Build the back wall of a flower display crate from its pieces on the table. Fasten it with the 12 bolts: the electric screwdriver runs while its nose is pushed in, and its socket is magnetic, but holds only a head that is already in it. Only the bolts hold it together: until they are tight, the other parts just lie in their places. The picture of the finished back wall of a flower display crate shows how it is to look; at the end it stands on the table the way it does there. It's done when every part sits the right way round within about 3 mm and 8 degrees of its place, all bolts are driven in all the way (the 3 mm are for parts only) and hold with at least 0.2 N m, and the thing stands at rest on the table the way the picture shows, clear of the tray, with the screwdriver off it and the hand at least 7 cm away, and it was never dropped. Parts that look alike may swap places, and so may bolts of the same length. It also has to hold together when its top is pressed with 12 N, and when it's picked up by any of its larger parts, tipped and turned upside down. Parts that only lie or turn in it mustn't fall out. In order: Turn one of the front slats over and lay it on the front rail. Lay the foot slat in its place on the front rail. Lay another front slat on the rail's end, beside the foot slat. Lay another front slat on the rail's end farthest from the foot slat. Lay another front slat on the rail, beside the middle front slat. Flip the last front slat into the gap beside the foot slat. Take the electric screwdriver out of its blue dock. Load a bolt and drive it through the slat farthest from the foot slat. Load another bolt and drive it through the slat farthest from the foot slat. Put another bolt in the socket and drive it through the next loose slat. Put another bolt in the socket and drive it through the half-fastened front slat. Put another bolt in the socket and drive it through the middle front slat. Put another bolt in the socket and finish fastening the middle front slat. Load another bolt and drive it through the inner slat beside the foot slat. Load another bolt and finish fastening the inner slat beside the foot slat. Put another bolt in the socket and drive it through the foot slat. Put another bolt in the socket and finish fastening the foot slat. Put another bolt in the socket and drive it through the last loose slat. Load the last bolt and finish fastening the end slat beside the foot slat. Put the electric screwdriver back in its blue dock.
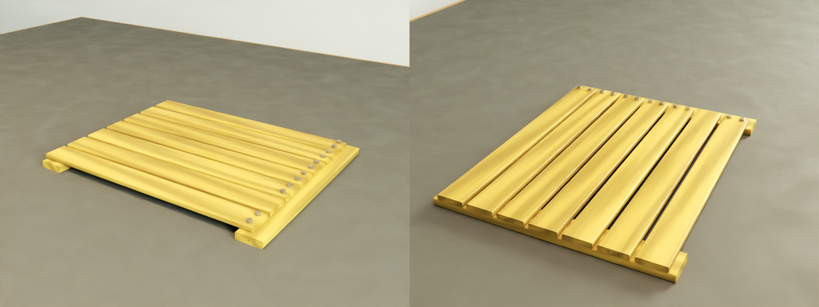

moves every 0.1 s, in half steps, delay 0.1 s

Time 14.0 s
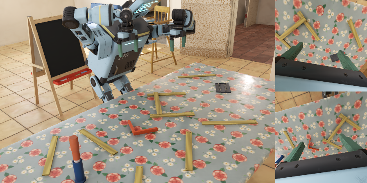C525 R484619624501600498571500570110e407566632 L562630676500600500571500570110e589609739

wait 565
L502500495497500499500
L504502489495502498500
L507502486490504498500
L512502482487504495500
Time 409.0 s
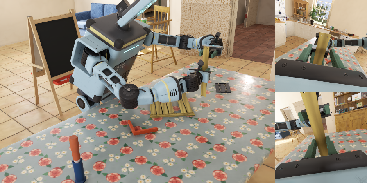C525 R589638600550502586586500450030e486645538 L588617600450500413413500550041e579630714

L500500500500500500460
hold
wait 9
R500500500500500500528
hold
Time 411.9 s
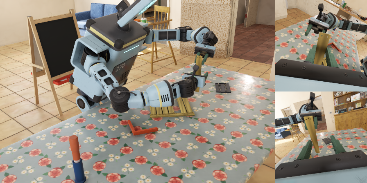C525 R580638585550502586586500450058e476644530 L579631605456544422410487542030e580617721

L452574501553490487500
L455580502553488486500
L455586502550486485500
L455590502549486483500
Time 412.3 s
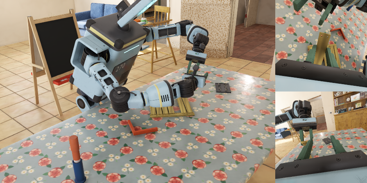C525 R580638585550502586586500450058e476644530 L568650605470578445405482526030e580602712

L455592502547484484500e495454419
L458594503546484484500
L460594502545484482500
L462594504542484481500
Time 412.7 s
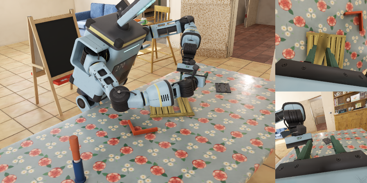C525 R580637585550502586586500450058e476644530 L560668606484594469402487512030e579596699

L464588503536486482500e476498395
L469582503530488484500
L476572504523492488500
L486556502515494494500
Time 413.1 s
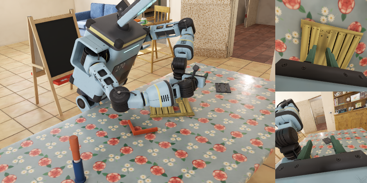C525 R580638584550502586586500450058e476644530 L553687606498600493400498500030e575596677

L494544501
L496528502502500499500
L499516503
L500506500
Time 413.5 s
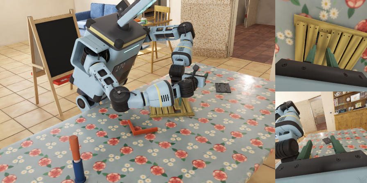C525 R580638585550502586586500450058e476644530 L551696606501600498400501498030e573601670

hold
hold
L500500500
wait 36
L499500498
L500502496
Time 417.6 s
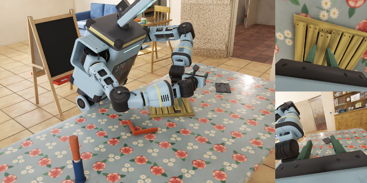C525 R580638585550502586586500450058e476644530 L551696606501600498400501498030e573602670

L499506494
L500506491
L500506489
L500506489
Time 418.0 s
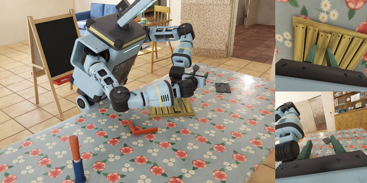C525 R580638585550502586586500450058e476644530 L551698604500600498400500498030e572603668

L499504494
L501502497
hold
hold
hold
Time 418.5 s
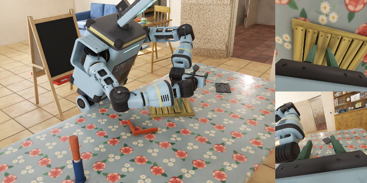C525 R580638585550502586586500450058e476644530 L551698603501600498400500498030e572604667

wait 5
L500502500
L500504500
L500504500
L500504500
L500506500
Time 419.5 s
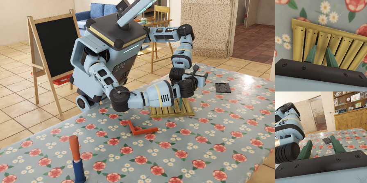C525 R580638585550502586586500450058e476644530 L551699603501600498400501498030e572604667

L500506500
L500504500
L502502499
hold
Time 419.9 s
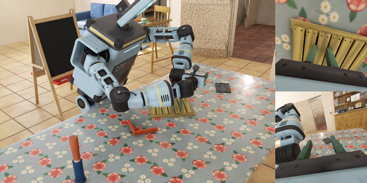C525 R580638585550502586586500450058e476644530 L551700603500600498400500498030e572605667

hold
L500500500
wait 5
L500500500500500500515
L500500500500500500507
hold
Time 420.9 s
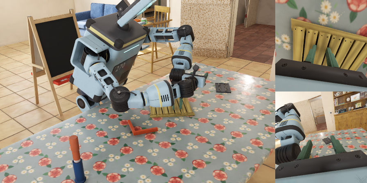C525 R580638585550502586586500450058e476644530 L551700603500600498400500498044e572605667

L500496500
L500488500
L500476500
L500468500e498474505
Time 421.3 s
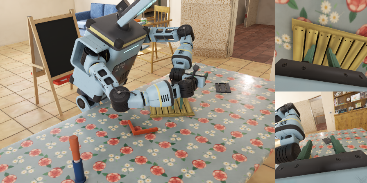C525 R580638585550502586586500450058e476644530 L551698603500600498400500498037e572603667

Re500502500 L502464499
L502464499
L499474503
L502474499
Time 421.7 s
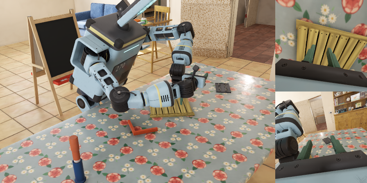C525 R580638585550502586586500450058e476644530 L551691603500600498400500498037e572599669

hold
L499498498
hold
hold
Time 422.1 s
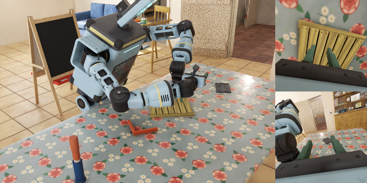C525 R580638585550502586586500450058e476644530 L551689603500600498400500498037e572598669

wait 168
R498500495496500502512
R493500484490500507500
R481502467478500514500
R470502448463500521500
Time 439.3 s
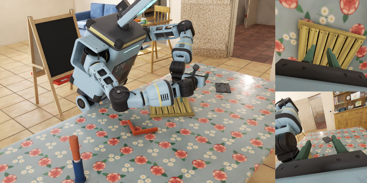C525 R579638582550509586586500450070e474639527 L551689603500600498400500498037e572598669

R460504430453500527500 L500500500
R455504417450502535500
R453504414453508542500
R457502418459514546500
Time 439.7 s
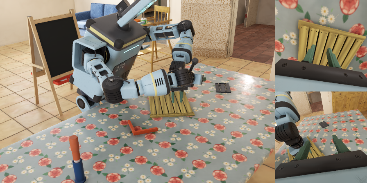C525 R571639569546542578586501449070e469625521 L551689603500600498400500498037e572598669

R462502429468522551500
R466502438478532554500e495432498
R468500442484540553500 Le497492499
R469500444485546550500e497450503
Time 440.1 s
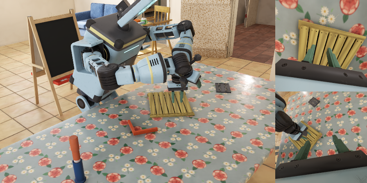C525 R561640551533577555569521430070e466605519 L551690603500600498400500498037e572598669

R470494448483548545500 Le497492499
R468512446483550547500e502470505
R474488446480552539500
R467510445478556540500
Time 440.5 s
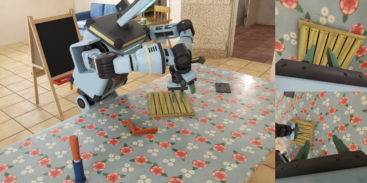C525 R554638539521591535529528409070e466597520 L552688603501600498400501498037e572598669

R471494443478556534500
R469498444476556530500
R467498445477558528500
R467494445481562521500
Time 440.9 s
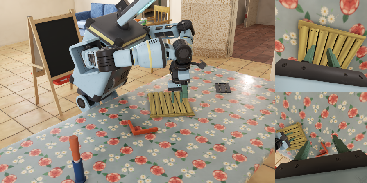C525 R547638527507599513482514402070e467591522 L551689603500600498400500498037e572597669

R469492444485564515500
R468492442491566510500e485484500
R468492442496568506500
R469490444499570503500
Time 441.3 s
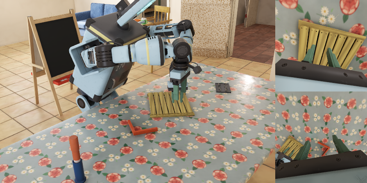C525 R540636515499600502437501422070e464588522 L551689603500600498400500498037e572598669

R469490444498570501500
R469494444498570501500
R469494444500570500500
R468494442500568500500
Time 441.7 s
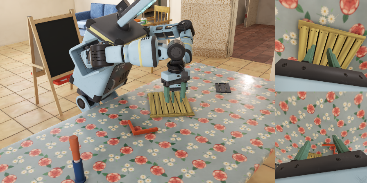C525 R534634503500600502406500465070e459587520 L551689603500600498400500498037e572598669

R468494442500568500500
R469492444500570500500e488494499
R469492444500570500500
R469492444500568500500
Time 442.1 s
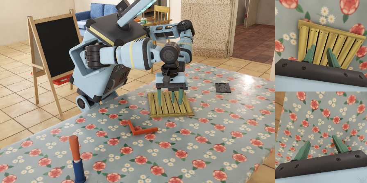C525 R527633490501600502401501517070e456587519 L551689603500600498400500498037e572598669

R469494444500566500500
R471496449500562500500
R477496458498550501500
R485496472498536501500
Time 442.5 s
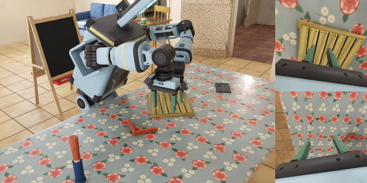C525 R521631479502600502421500561070e456588519 L551689603500600498400500498037e572598669

R491498484500522500500
hold
hold
R500500500
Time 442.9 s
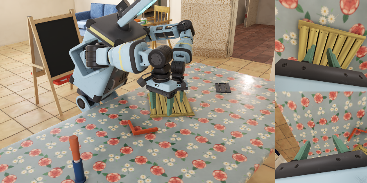C525 R519631476502600501430501571070e456588519 L552689603500600498400500498037e572598669

hold
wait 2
B496497495
B486491483
B474483468
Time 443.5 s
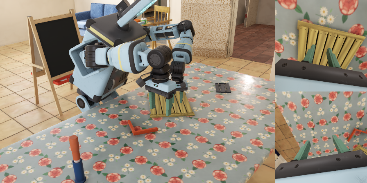C525 R514631474501600501431500572070e451588519 L549689601500600498400500500037e570598667

B463476456
B456472449
B455472447
B458474450
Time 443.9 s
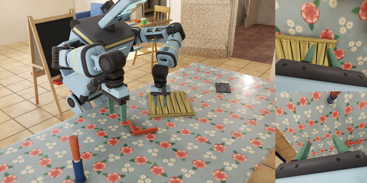C525 R463631467502600501443501582070e409588520 L517689587500600498401500515037e548598649

B466478458
B476485471
B488493486
hold
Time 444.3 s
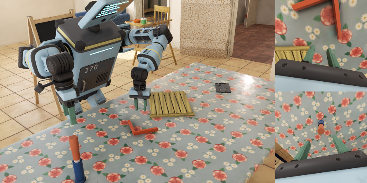C525 R431631466503600501450501587070e383588525 L496689581501600498403501524037e534598640

hold
hold
hold
hold
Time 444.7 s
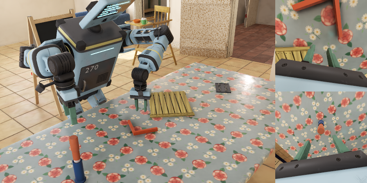C525 R434631466502600501450501587070e384588525 L498689582500600498403500524037e534598640

hold
hold
hold
hold
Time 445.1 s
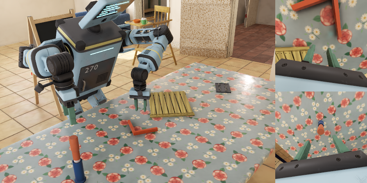C525 R433631466502600501450501587070e384588525 L498689582500600498403500524037e534598640

hold
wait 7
R500502500
R500512500
R500528500
